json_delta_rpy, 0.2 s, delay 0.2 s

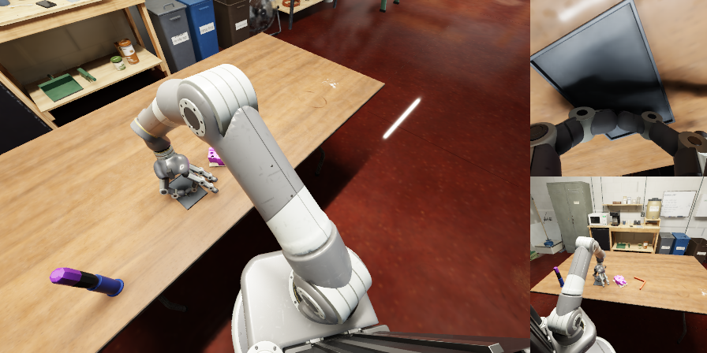R 468 354 13, -30 -10 -95, 15 -99 5, 0, tips 0 -14 158, 30 113 167, 0 8 160, -30 105 171. Base. Camera 10 143 720, 56 -11 -82, -19 -98 0

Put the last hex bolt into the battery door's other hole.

{"arm": {"position": {"x": -0.3, "y": 0.3, "z": 2.4}}}
